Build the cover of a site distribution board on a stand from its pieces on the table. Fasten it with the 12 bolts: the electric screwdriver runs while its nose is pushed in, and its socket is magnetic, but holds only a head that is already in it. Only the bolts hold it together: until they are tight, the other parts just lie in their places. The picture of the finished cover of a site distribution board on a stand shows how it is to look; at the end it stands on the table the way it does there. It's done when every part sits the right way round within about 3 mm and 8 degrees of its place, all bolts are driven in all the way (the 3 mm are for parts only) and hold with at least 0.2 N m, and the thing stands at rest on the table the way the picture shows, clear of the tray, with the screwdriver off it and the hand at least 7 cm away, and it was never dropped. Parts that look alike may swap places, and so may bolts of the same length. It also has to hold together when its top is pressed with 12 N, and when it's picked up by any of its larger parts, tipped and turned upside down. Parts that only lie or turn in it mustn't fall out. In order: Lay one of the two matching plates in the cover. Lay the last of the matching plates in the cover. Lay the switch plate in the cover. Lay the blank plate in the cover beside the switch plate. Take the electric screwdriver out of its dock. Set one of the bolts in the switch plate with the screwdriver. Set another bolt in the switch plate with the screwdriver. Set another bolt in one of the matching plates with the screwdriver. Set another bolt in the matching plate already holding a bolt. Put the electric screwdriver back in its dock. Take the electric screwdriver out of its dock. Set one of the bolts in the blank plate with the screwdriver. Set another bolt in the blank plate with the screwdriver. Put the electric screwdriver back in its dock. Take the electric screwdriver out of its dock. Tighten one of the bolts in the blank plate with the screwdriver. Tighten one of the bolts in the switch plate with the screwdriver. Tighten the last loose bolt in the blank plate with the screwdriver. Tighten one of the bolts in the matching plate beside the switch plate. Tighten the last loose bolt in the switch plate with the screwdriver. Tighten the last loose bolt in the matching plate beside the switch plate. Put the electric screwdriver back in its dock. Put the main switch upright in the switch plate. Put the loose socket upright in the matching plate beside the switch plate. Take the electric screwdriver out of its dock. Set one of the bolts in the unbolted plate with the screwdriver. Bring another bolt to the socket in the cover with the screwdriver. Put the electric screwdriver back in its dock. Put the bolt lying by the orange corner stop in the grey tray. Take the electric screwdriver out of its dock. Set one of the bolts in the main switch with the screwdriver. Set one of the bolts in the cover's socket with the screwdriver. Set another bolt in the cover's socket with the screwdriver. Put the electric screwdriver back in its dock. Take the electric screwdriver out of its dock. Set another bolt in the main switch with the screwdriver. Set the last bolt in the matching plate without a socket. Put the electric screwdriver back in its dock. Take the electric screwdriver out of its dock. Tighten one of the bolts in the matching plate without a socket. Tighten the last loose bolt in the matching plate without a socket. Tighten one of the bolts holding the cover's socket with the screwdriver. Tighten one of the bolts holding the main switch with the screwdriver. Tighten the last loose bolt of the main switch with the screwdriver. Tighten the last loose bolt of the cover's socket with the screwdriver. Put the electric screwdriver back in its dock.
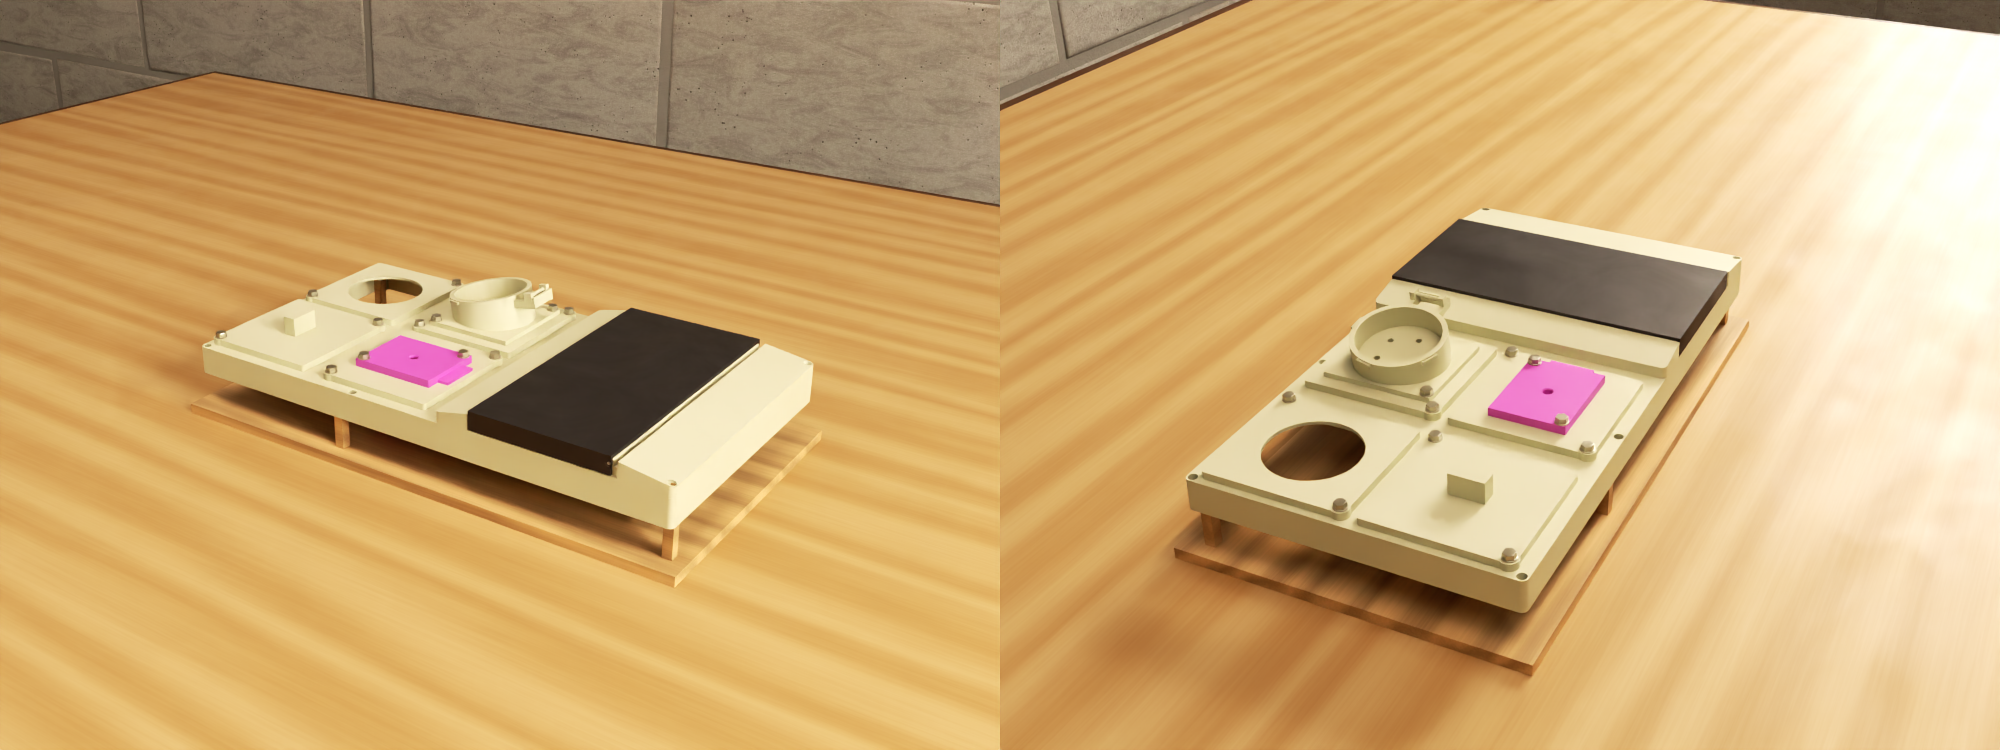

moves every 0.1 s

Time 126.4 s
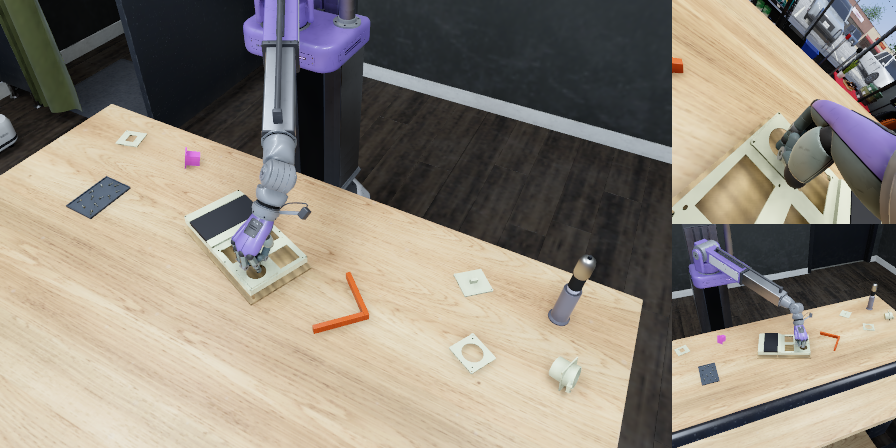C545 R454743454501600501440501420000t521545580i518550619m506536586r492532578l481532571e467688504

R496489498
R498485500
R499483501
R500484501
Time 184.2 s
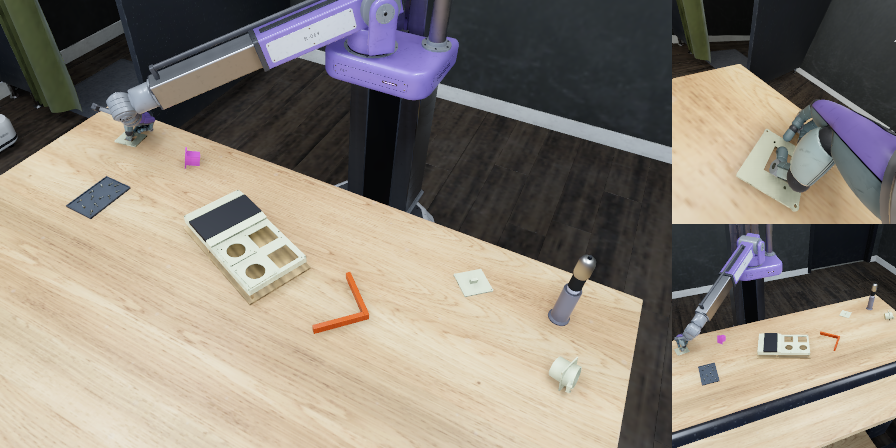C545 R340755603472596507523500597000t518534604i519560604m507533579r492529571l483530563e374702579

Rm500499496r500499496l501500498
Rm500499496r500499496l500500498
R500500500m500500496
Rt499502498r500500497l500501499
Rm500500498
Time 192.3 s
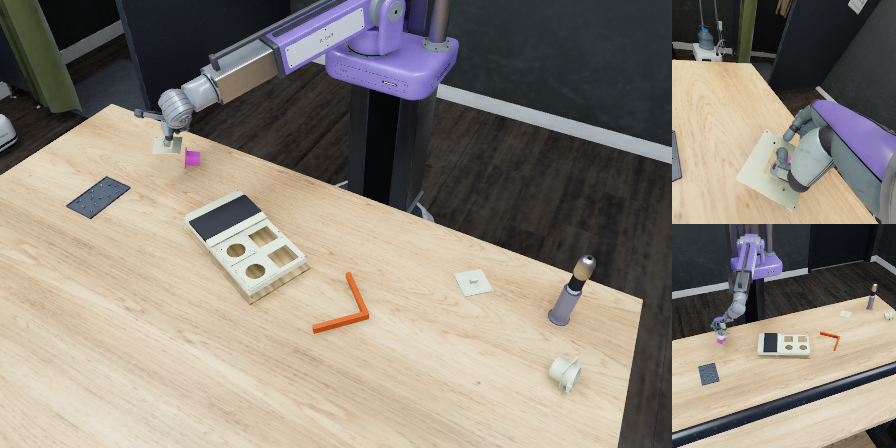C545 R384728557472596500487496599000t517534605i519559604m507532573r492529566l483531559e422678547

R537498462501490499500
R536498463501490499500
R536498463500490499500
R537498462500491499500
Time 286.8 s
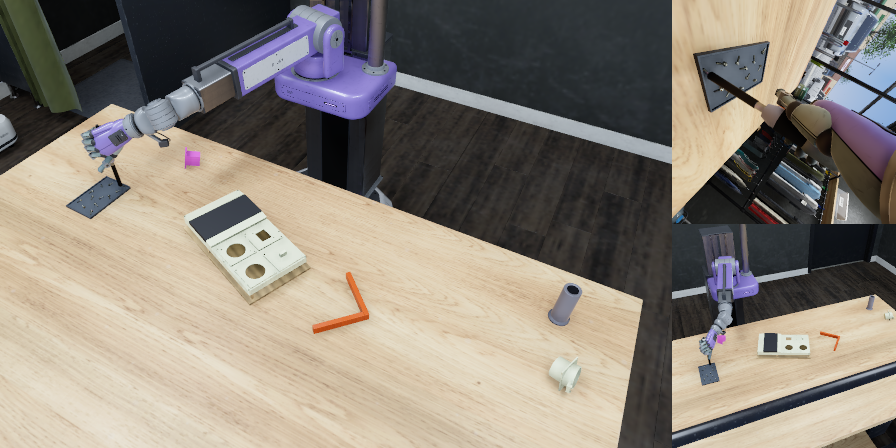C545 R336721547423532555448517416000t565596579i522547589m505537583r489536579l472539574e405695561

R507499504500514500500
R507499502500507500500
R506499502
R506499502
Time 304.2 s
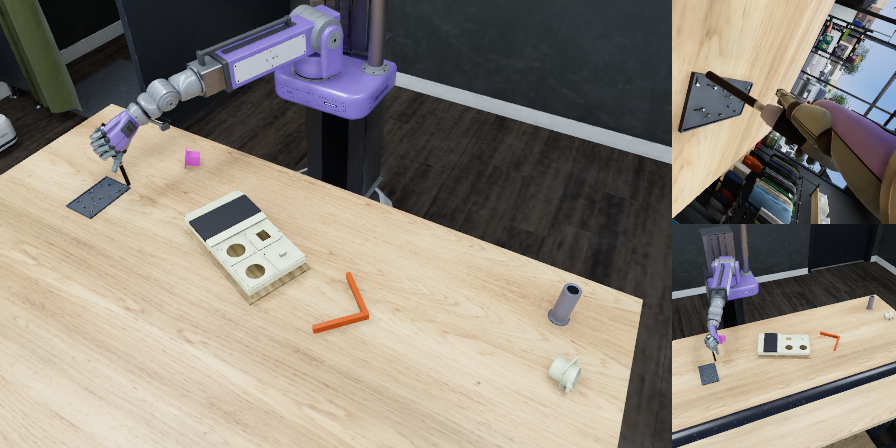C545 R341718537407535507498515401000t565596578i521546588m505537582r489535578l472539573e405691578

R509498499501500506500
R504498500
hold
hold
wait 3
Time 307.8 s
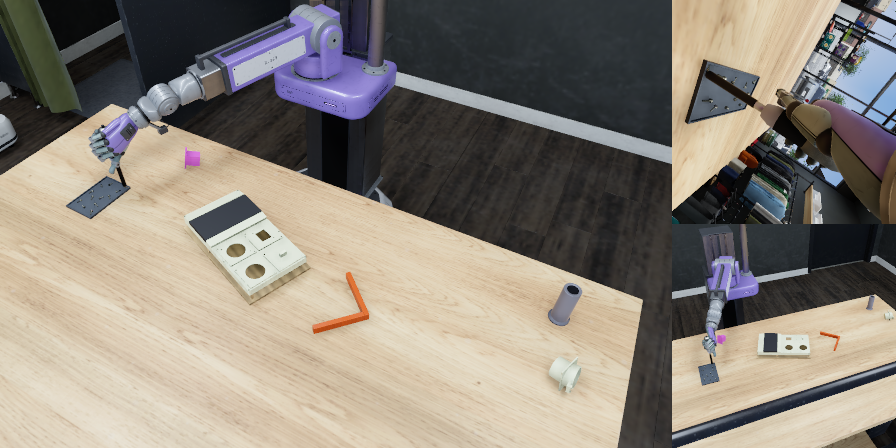C545 R337721540405531507497515401000t565596579i521546588m505537582r489535578l472539573e404695580

hold
R501499501
hold
hold
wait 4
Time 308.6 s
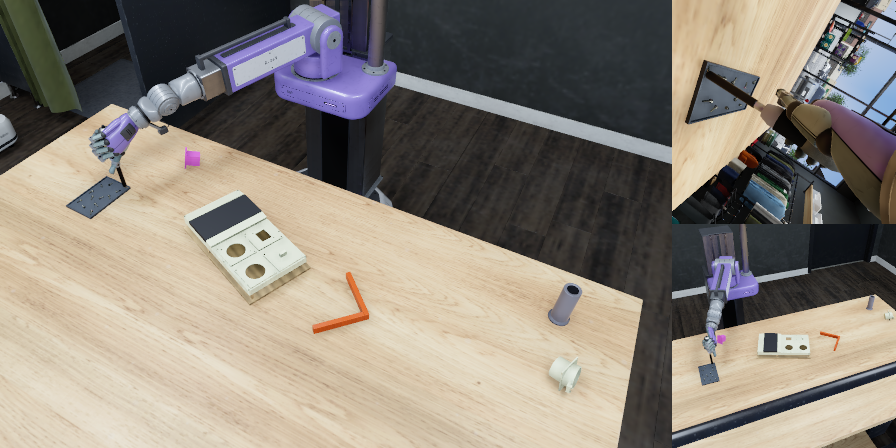C545 R337721540405531507497515401000t564596578i521546588m505537582r489535578l472539573e404696580

hold
hold
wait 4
R501500501
hold
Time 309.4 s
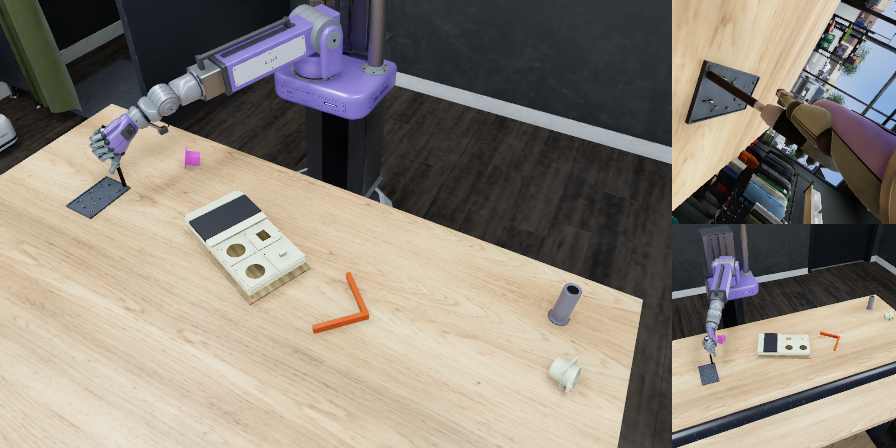C545 R338721540405531507497515401000t564596579i521546588m505537582r489535578l472539573e404696580

Rl500499498
hold
hold
hold
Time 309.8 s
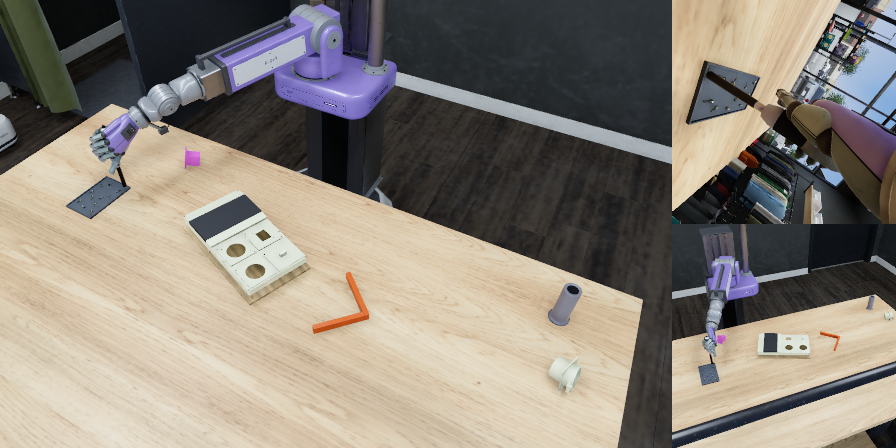C545 R338721540405531507497515401000t564596579i521546588m505537582r489535578l472538573e404696580

Rr500499496
R500499501
R500499502
R501499501
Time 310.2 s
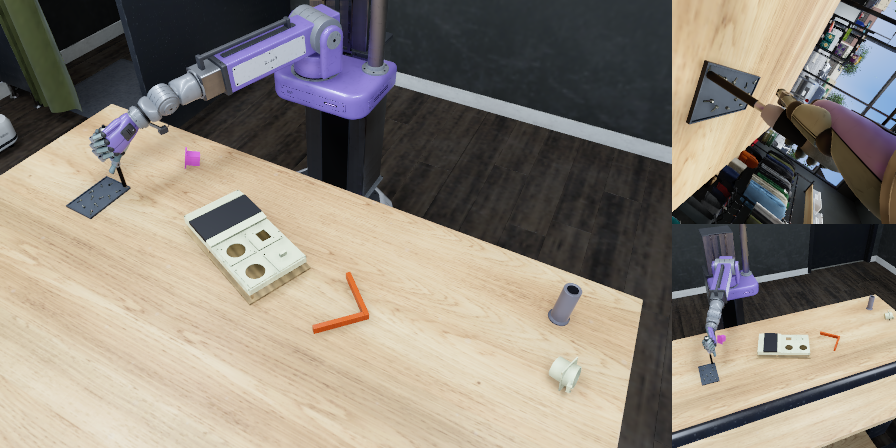C545 R337721540405531507497515401000t564597578i521546588m505537582r489535578l472538573e404696580

R502499500
R503499500m500499495
R503498500
R502497500
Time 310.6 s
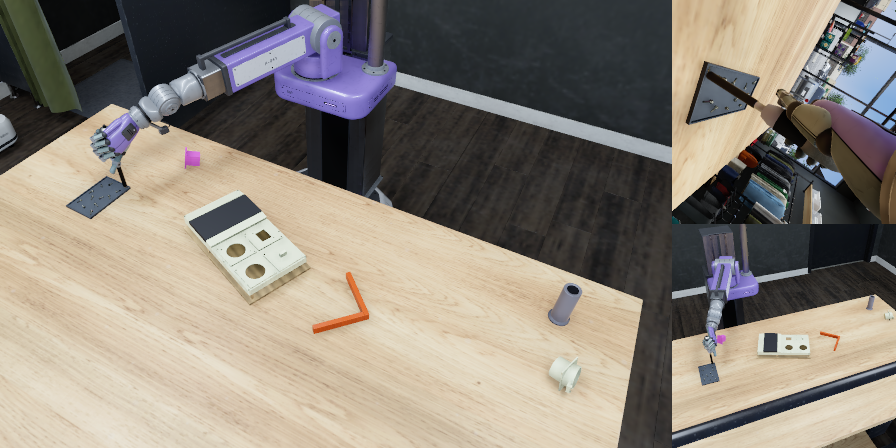C545 R338720540405531507497515401000t564596579i521546588m505536582r489535578l472538573e404696580

R501496501
R501495501
R500494501i500498496
R497496501500500497500
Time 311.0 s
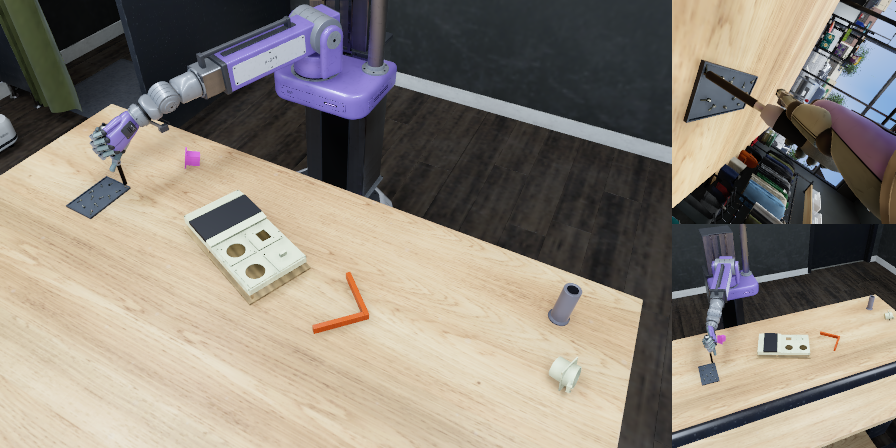C545 R338719540405531507498515401000t564596579i521545587m505536582r489535578l472538573e404694580

R494499501499500494500
R488501501499500490500
R484502502499500486500
R481503502499500484500
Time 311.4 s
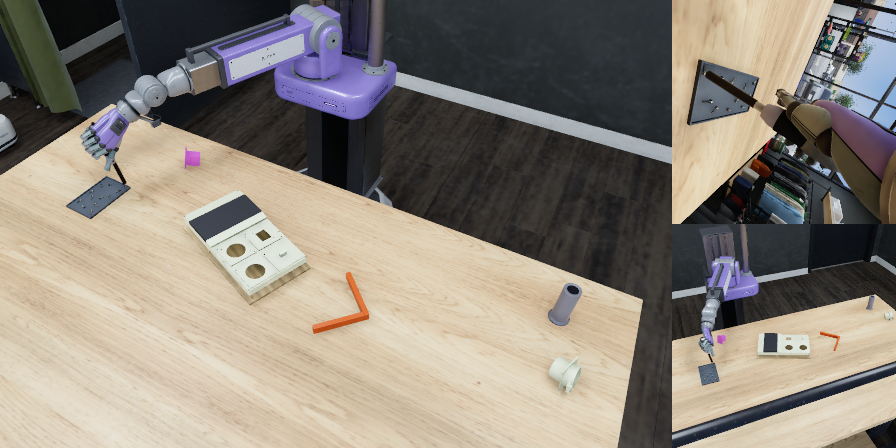C545 R333721541412546507500514401000t564596579i521545587m505536582r489535578l472538573e397690580

R480505502498500483500
R481507502498500483500
R482510502499500483500
R482511502499500482500
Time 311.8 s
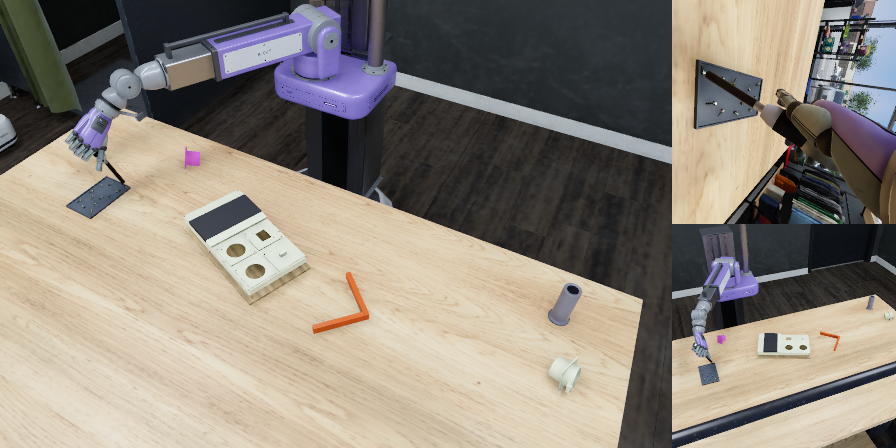C545 R325725541425566506503512401000t564596579i521545587m505536582r489535578l472538573e382687580

R482511502498500482500
R483512503498500483500
R484513502499500483500
R485514502499500483500
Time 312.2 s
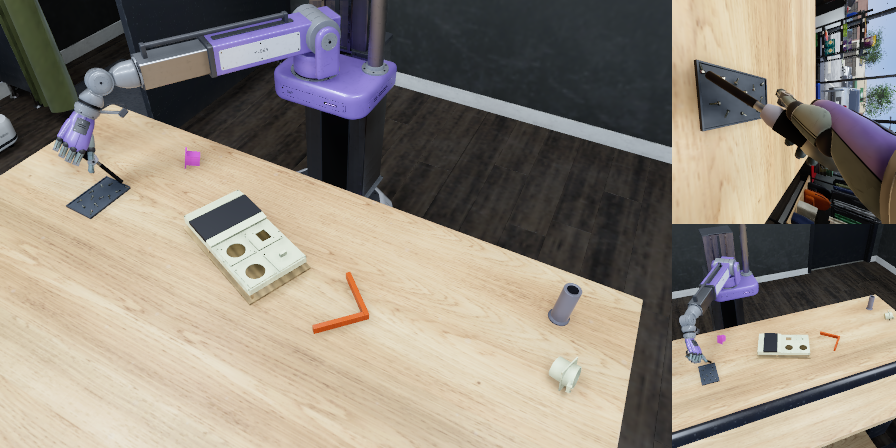C545 R319732541444583504506509401000t564596579i521545587m505536582r489535578l472538573e366686580

R486516501498500483500
R488518502498500482500
R489519502499500483500
R490519502499500483500
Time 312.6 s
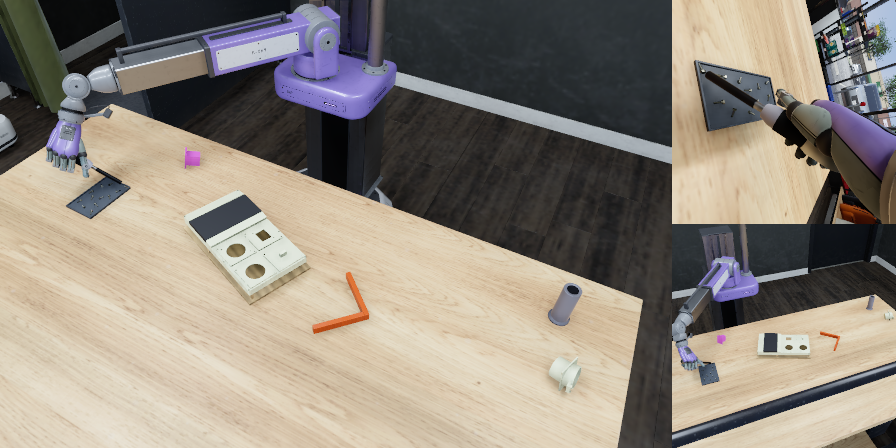C545 R314741542467594502508505400000t564596579i521545587m505536582r489535578l472538573e350690580

R492518501499500485500
R495513501499500489500
R497508502499500492500
R499503502
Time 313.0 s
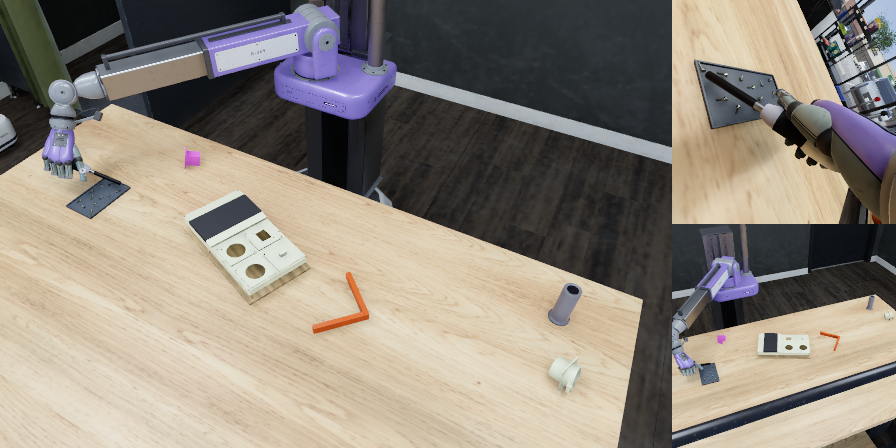C545 R312747542481598501509503400000t564596579i521545587m505536582r489535578l472538573e339695580

hold
hold
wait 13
R501499501
R501501501
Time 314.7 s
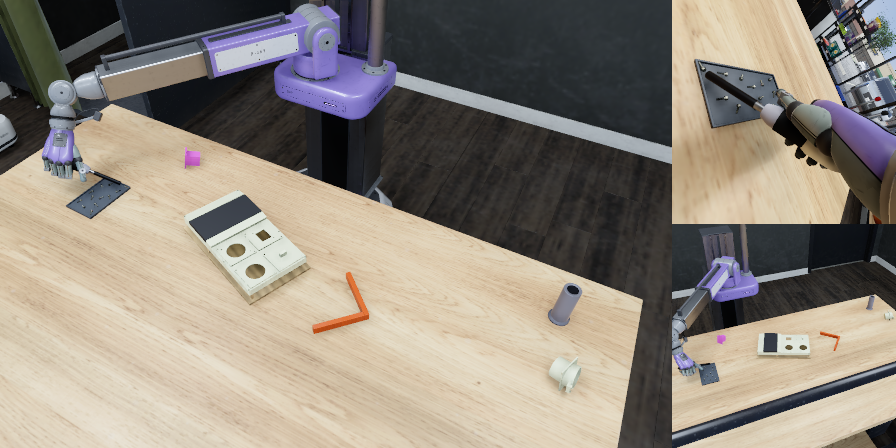C545 R312747542481598501509503400000t564596579i521545587m505536582r489535578l472538573e339695580

R502501501500501500500
R504501501
R505500501
R504499500
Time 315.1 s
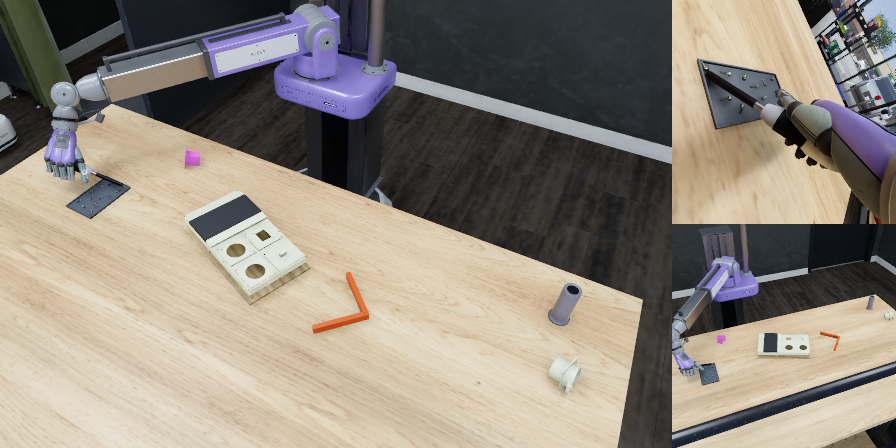C545 R313748543481598501508503400000t564596579i521545587m505536582r489535578l472538573e340696580

R503498500
R503499501
R503501504500502498500
R502504508500506496500
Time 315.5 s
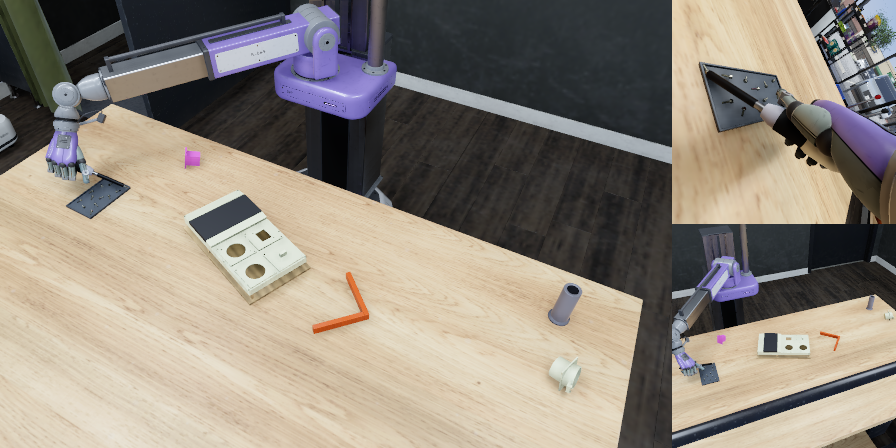C545 R314749543483599502506503400000t564597578i521545587m505536582r489535578l472538573e341697581

R502507511499509495500
R503510511499509494500
R504510509499507494500
R504510507499505494500
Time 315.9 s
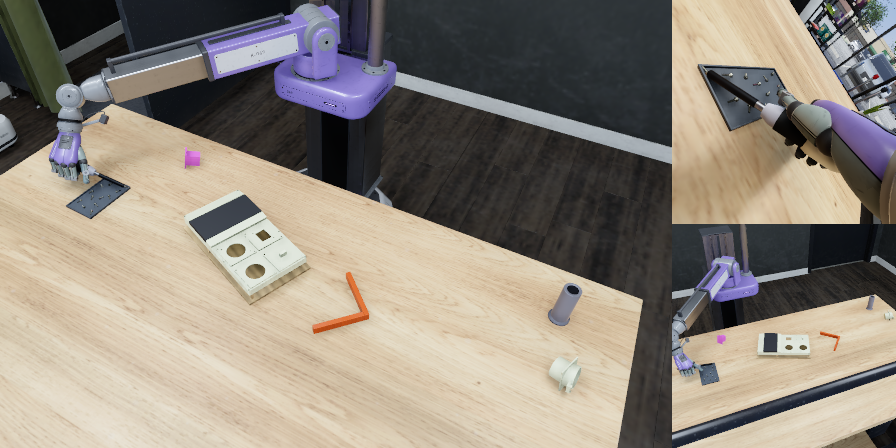C545 R315753547493600502493501400000t563597578i521545587m505536582r489535578l472538573e340700584

R504508504499503496500i500498496
R503506501499500498500m500499495
R503504500500499499500
R502504500500499499500
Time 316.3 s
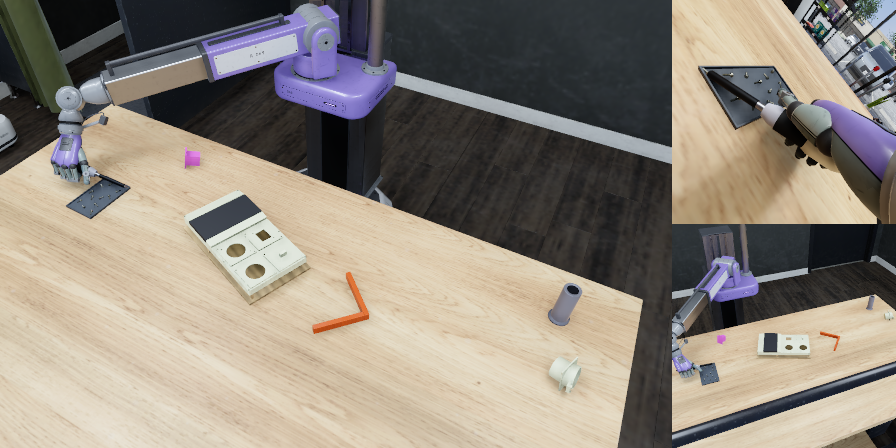C545 R316755548500600500490500400000t563597578i521545587m505536582r489535578l472538573e338703586

R502504500500499500500r500499496
R503503499500499500500
R503501500
R503499500501499503500
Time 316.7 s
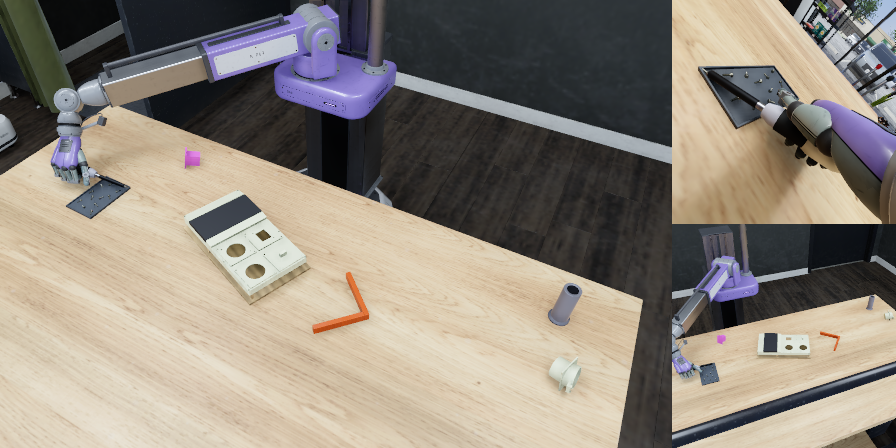C545 R316757548504600499490499400000t563598578i521545587m505536582r489535578l472538573e337704586

hold
hold
hold
Ri500498496
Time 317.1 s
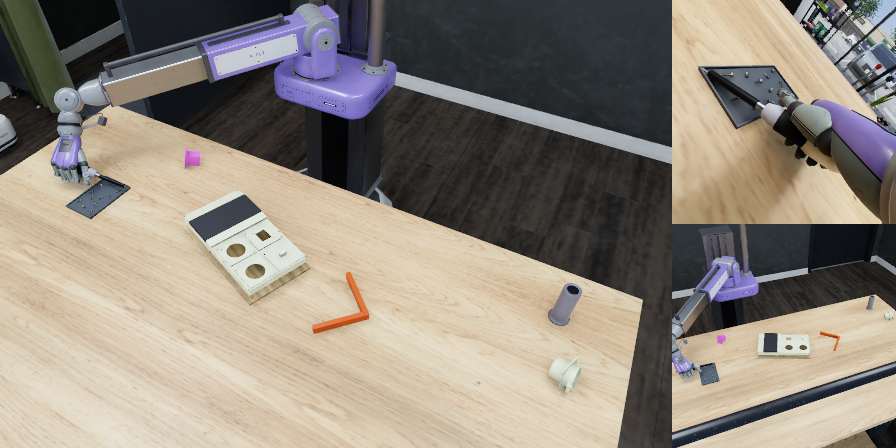C545 R316756548503600499490500400000t563598578i521545587m505536582r489534578l472538573e337704586

hold
R502497499
R500493499501499504500
R499490498501499505500
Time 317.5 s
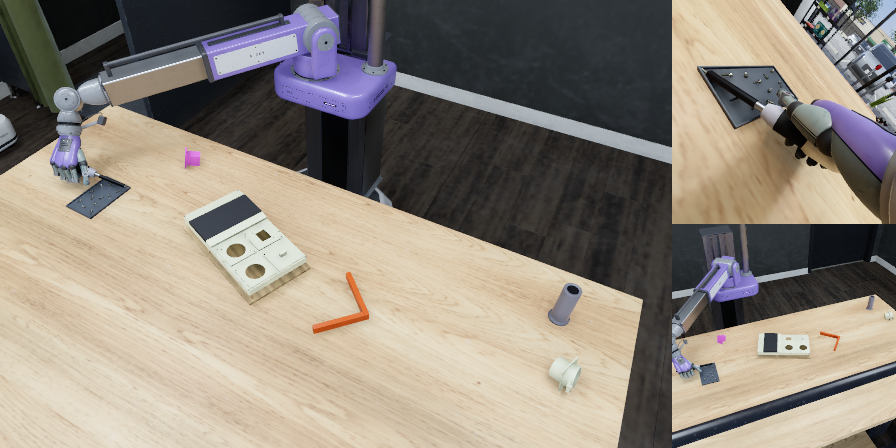C545 R315755548501600500490500400000t563597578i521545587m505536582r489534578l472538573e337703586

R499489498501499505500
R497488498501499505500
R496488498501499506500
R495485497502497507500
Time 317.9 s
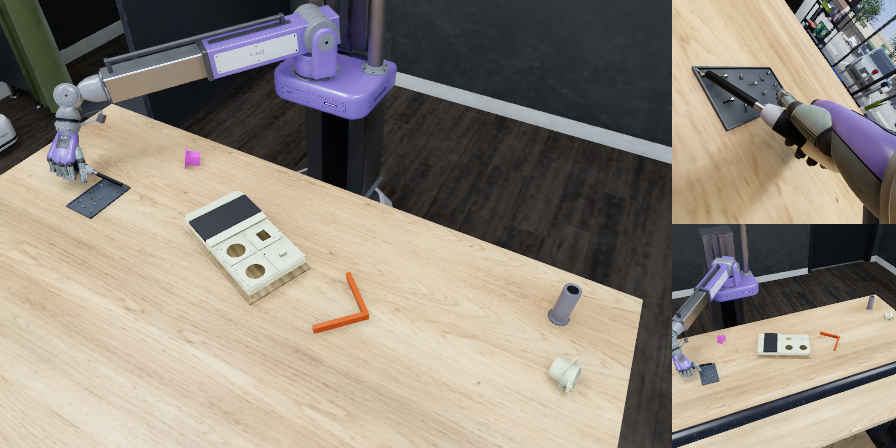C545 R314751547494600501492501400000t564597579i521545587m505536582r489534578l472538573e339699584

R494479495502495509500
R494478495502494509500
R496482497501496507500
R498488499501498504500
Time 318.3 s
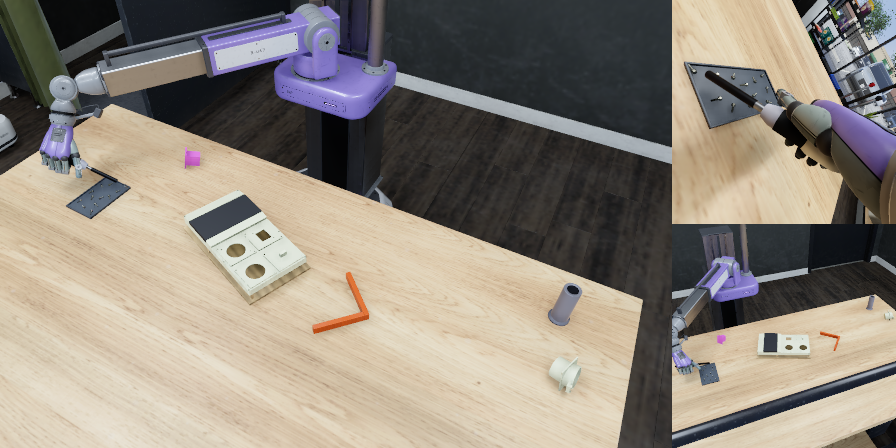C545 R311744545482598503498503400000t564597579i521545587m505536582r489534578l472538573e340693582

R500494500500499502500
hold
hold
hold
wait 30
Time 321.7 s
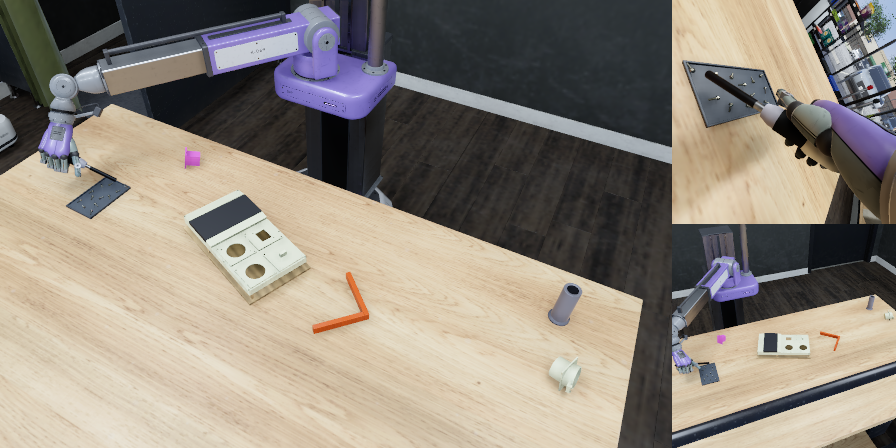C545 R311743545480598503499503400000t564597579i521545587m505536582r489534578l472538573e340692582

R501500500500499500500
R502503498500497499500
R503506496500495499500
R503507495500495499500
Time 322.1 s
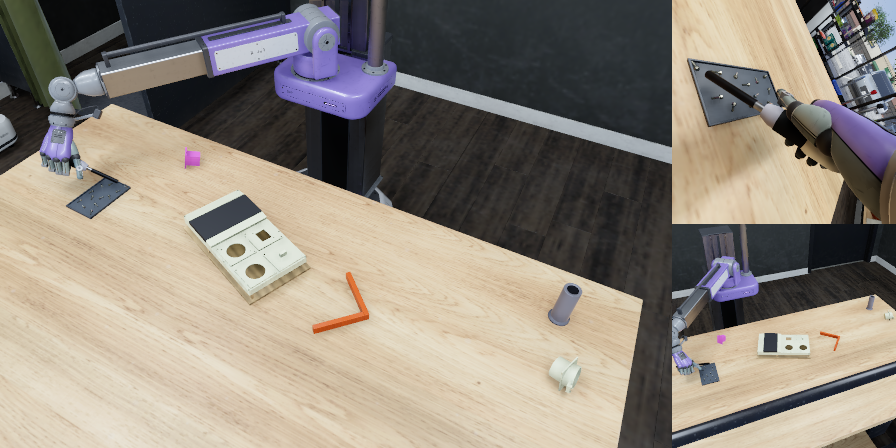C545 R311745543480598502504503400000t564597579i521545587m505536582r489534578l472538573e339693581

R502506496500496499500
R501503498500497499500
R501500499
hold
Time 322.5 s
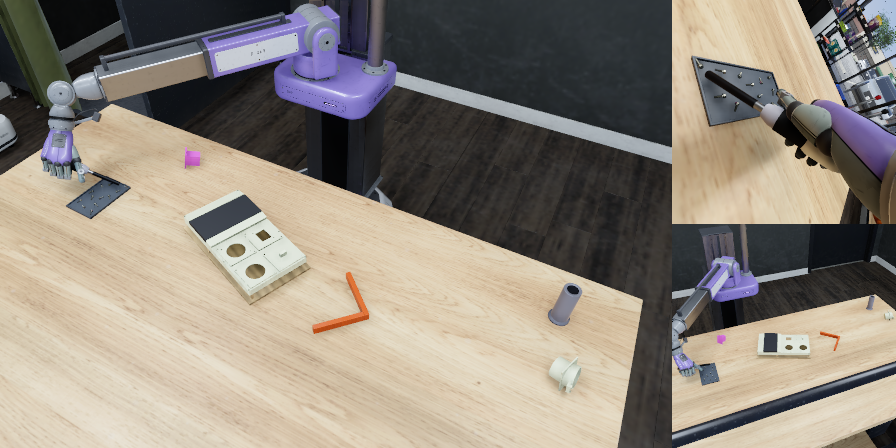C545 R311747542481598502508503400000t564597579i521545587m505536582r489534578l472538573e338695580

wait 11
R502498501
R504499501
R505500501
R505500502
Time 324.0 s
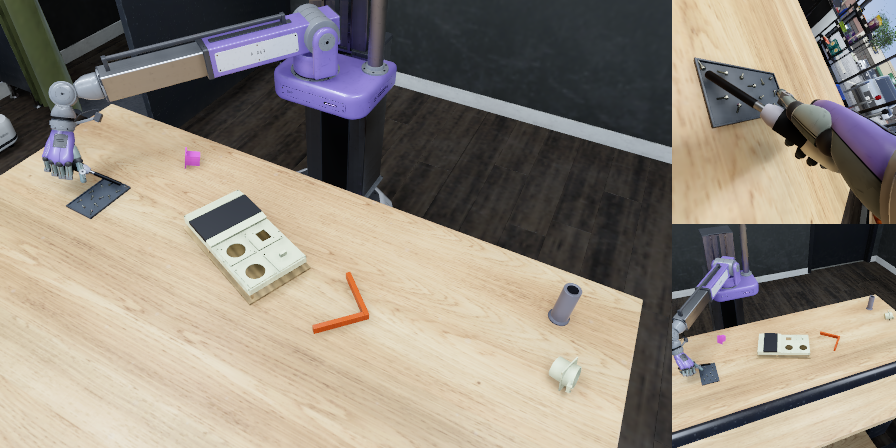C545 R312748542481598502508503400000t564597579i521545587m505536582r489534578l472538573e339696580

R504500502
R504499501
R504499500
R503499500
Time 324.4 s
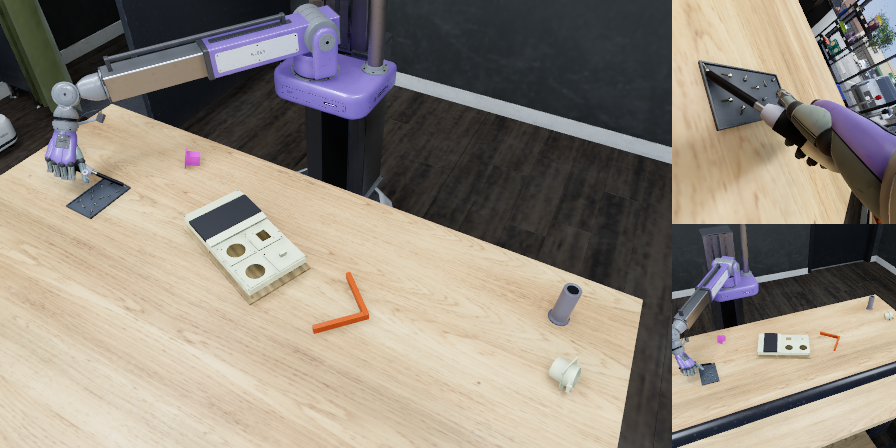C545 R314748543481598502507503400000t564597578i521545587m505536582r489534578l472538573e340696580

R503500502500502499500
R503503507499505498500
R503506511499508496500
R503509512499509494500
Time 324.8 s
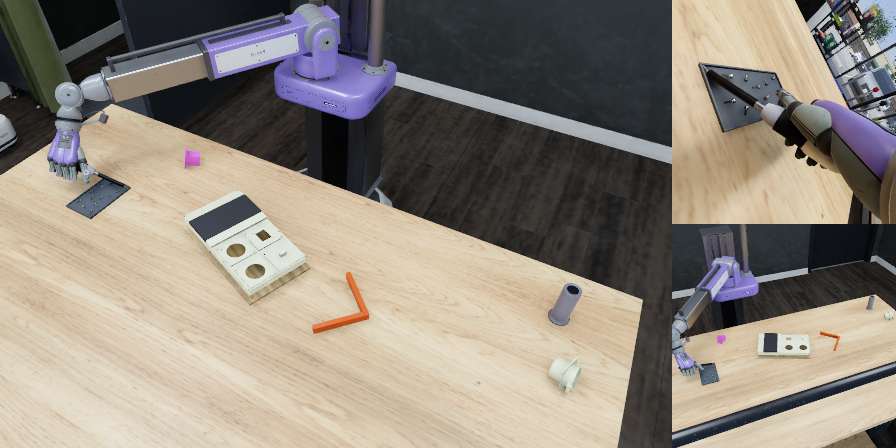C545 R315750545485599502500502400000t563597578i521545587m505536582r489534578l472538573e342698582

R503510510499508493500
R504511508499506494500
R503509505499503495500
R503506502499501497500
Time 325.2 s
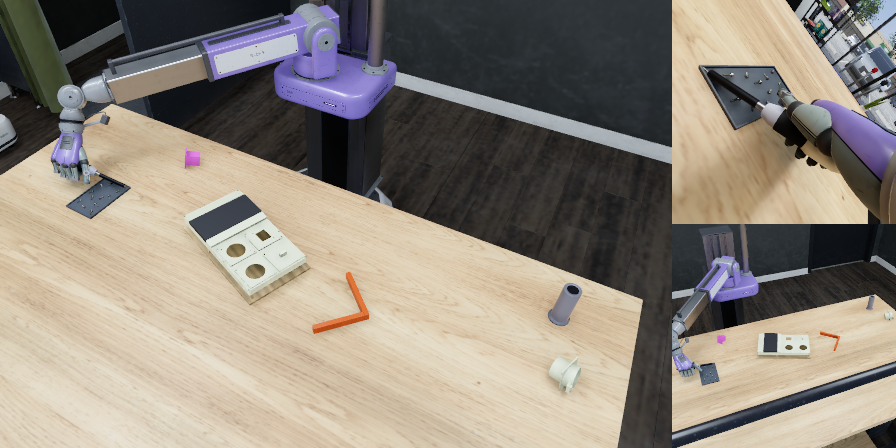C545 R316754548497600501490501400000t563598578i521545587m505536582r489534578l472538573e340702586

R502505500500499499500
R502504500500499499500m500499495
R502503499
R503502499500499500500
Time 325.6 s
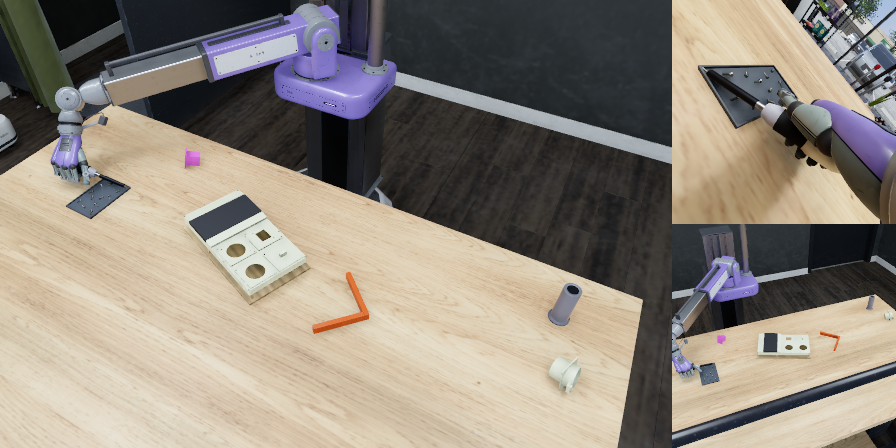C545 R316756548501600500490500401000t563598578i521545587m505536581r489534578l472538573e338703586

R503502500i500498496
Rr500499496
R503499500
R503499500501499503500
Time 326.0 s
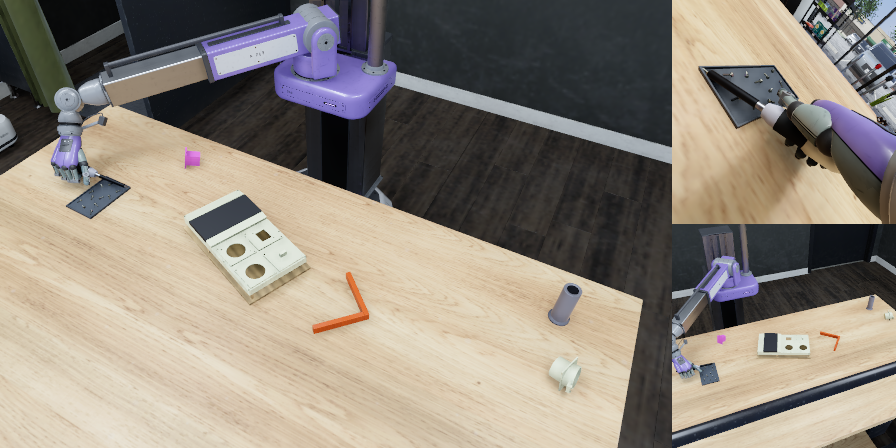C545 R316756548502600499490500401000t563598578i521544587m505536581r489534578l472538573e337704586

hold
hold
hold
R502499500
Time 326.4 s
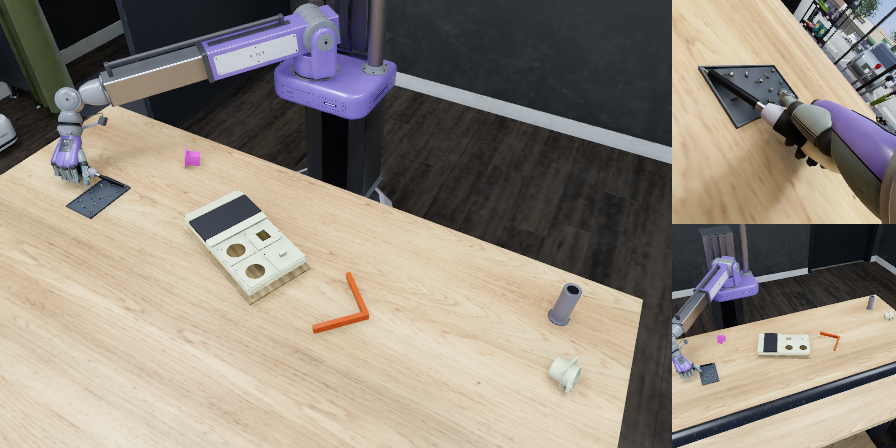C545 R316756548502600500490500401000t563598578i521544587m505536581r489534578l472538573e337704586

R501495500501499503500
R500491499501499505500
R499488499501499506500
R498488499501499506500
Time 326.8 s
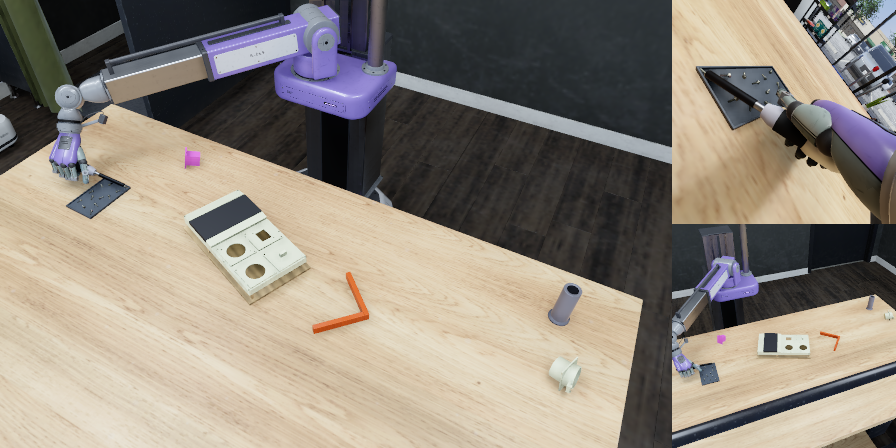C545 R315753548497600501490501400000t564597579i521544587m505536581r489534578l472538573e339701586

R497488498501498505500r500499495
R495487496501497506500
R494481494502496508500
R494478494502495510500
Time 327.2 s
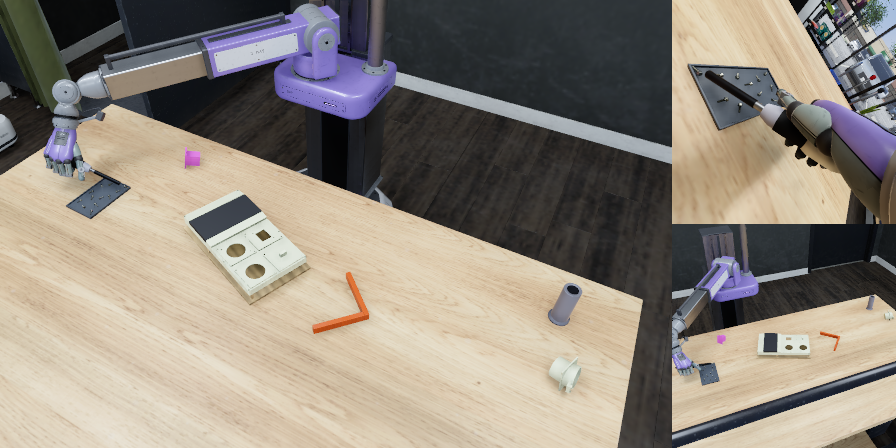C545 R312747546486599503495502400000t564597579i521544587m505536581r489534577l472538573e340696583

R496480496502495509500
R498485499501497506500
R500492500
R501496500
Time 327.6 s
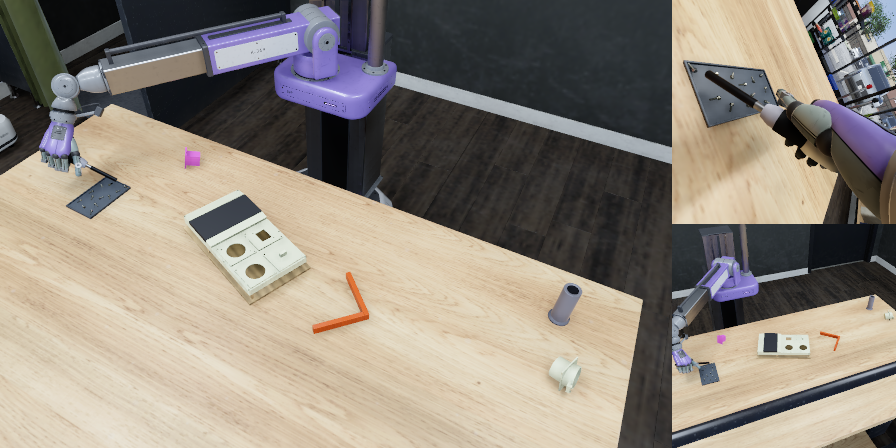C545 R311743545479598504498503400000t564597579i521544587m505536581r489534577l472538573e341691582

hold
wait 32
R501496500500499501500
R503494499499498503500
R506489497499496506500
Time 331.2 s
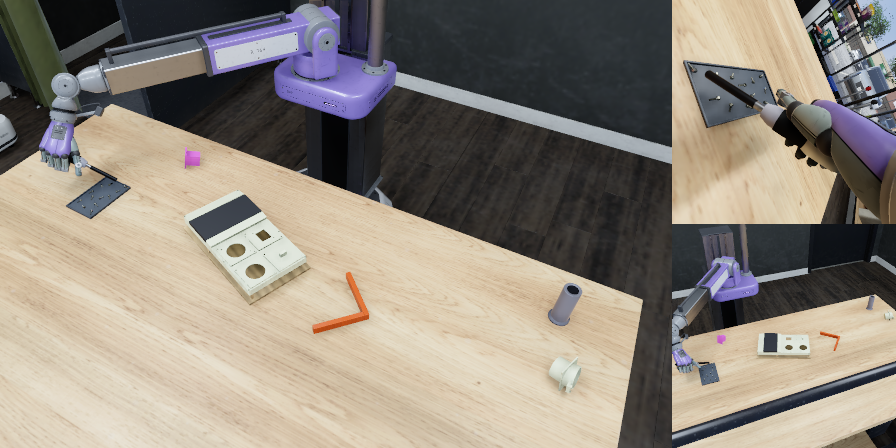C545 R311742545477597503500503400000t564597579i521544587m505536581r489534577l472538573e342691582

R509484495499494510500
R511482494498493513500
R513481493497493514500
R514482494497492514500
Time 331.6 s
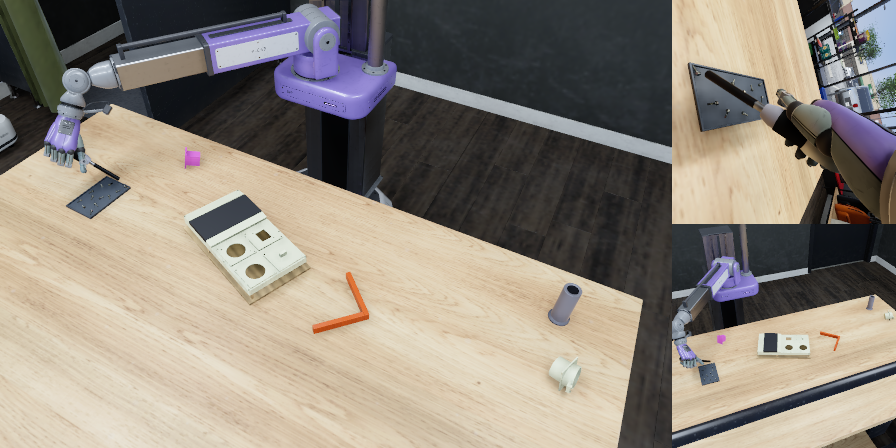C545 R315735542460592497509501400000t564597579i521544587m505536581r489534577l472538573e351688582

R515482494498492515500
R516483495498492515500
R517484495498492515500
R517485495498492514500
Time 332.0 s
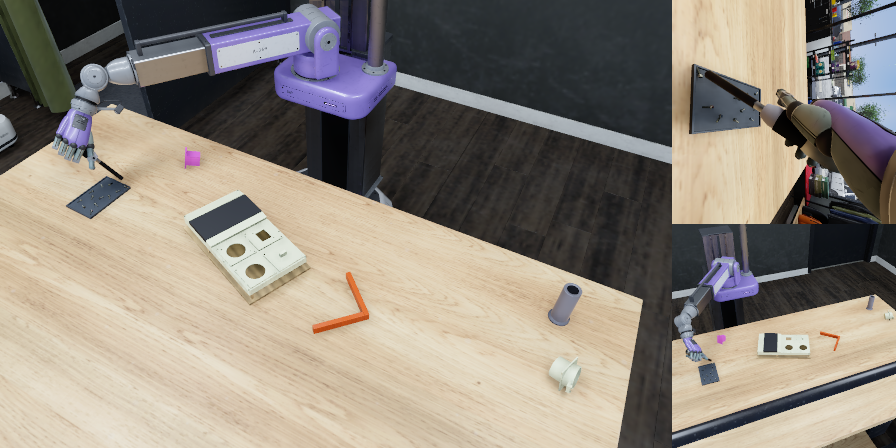C545 R320728539442580489521501402000t564597579i521544587m505536581r489534577l472538573e363686583

R518485494497492514500
R519486495497492514500
R520489496498492514500
R521490497498492515500
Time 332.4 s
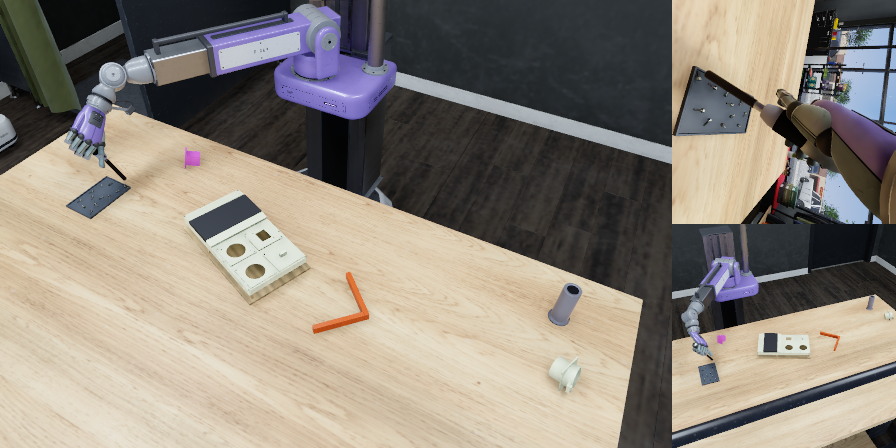C545 R328723536428566478532504405000t564597579i521544587m505536581r489534577l472538573e375686585

R522490498498492515500
R523491499498492514500
R523493499497492514500
R522495499497492514500
